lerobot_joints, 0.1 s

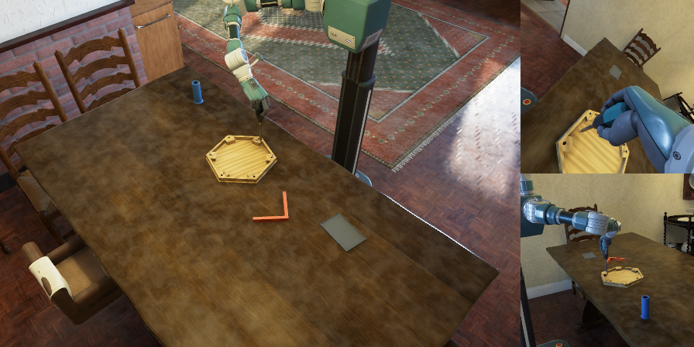R joints 79 54 -98 105 111 -45 -52, 465 -77 974, 0 7 -100, 3 100 7, 25, tips 16 26 124, 23 64 125, 6 67 125, -10 43 56, -22 42 51. Torso joints 791. Base. Camera 1360 918 2011, -46 -52 -72, -73 68 -2
{"j1.pos": 79.1, "j2.pos": 53.8, "j3.pos": -98.2, "j4.pos": 105.2, "j5.pos": 111.2, "j6.pos": -44.8, "j7.pos": -51.9, "grip.pos": 26, "thumb_x.pos": 15.6, "thumb_y.pos": 25.6, "thumb_z.pos": 124.1, "index_x.pos": 23.3, "index_y.pos": 64.4, "index_z.pos": 124.9, "middle_x.pos": 6.2, "middle_y.pos": 67.0, "middle_z.pos": 124.6, "ring_x.pos": -9.9, "ring_y.pos": 43.4, "ring_z.pos": 55.8, "little_x.pos": -21.9, "little_y.pos": 42.0, "little_z.pos": 50.6, "t1.pos": 790.8, "forward.pos": 0.0, "left.pos": 0.0, "turn_left.pos": 0.0}

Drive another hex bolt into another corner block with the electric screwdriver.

{"j1.pos": 79.2, "j2.pos": 53.9, "j3.pos": -98.1, "j4.pos": 105.3, "j5.pos": 111.3, "j6.pos": -44.9, "j7.pos": -51.9, "grip.pos": 11, "thumb_x.pos": 17.5, "thumb_y.pos": 54.7, "thumb_z.pos": 113.9, "index_x.pos": 21.3, "index_y.pos": 53.0, "index_z.pos": 120.9, "middle_x.pos": 5.7, "middle_y.pos": 49.4, "middle_z.pos": 116.8, "ring_x.pos": -9.9, "ring_y.pos": 43.4, "ring_z.pos": 55.6, "little_x.pos": -21.5, "little_y.pos": 42.0, "little_z.pos": 50.6, "t1.pos": 790.9, "forward.pos": 0.0, "left.pos": 0.0, "turn_left.pos": 0.0}
